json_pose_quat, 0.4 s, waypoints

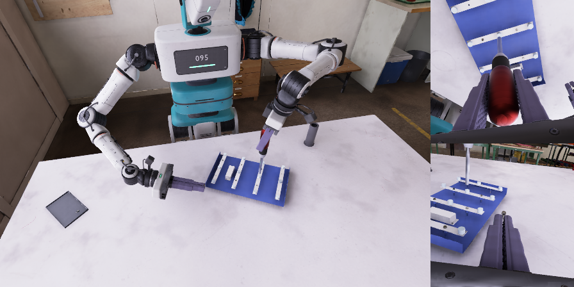R 488 -70 84, 25 94 -21, 97 -26 0, 2. L 441 164 215, -17 -22 -96, 80 -60 -1, 35. Base. Camera 1037 -87 801, -73 10 -68, 17 98 -4
{"right": {"position": [0.488, -0.070, 0.084], "rotation": [0.383, -0.617, -0.475, -0.497], "gripper": 0.002}, "left": {"position": [0.441, 0.164, 0.215], "rotation": [0.059, 0.886, 0.442, -0.126], "gripper": 0.035}, "base": [0.000, 0.000, 0.000]}

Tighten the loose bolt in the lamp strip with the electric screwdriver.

{"right": {"position": [0.488, -0.071, 0.084], "rotation": [0.382, -0.616, -0.477, -0.497], "gripper": 0.000}, "left": {"position": [0.480, 0.139, 0.215], "rotation": [0.068, 0.856, 0.498, -0.119], "gripper": 0.025}}
